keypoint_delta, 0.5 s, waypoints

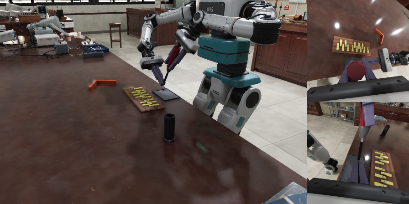R 47 422 1207, 40 63 -67, -86 0 -51, 2. L 79 301 1135, -51 83 22, -45 -48 75, 33. Base. Camera 489, 0 40 91, 100 0 0

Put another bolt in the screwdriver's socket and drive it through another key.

R501498499496499497503499501 L498505503516516474486484524 B500500500
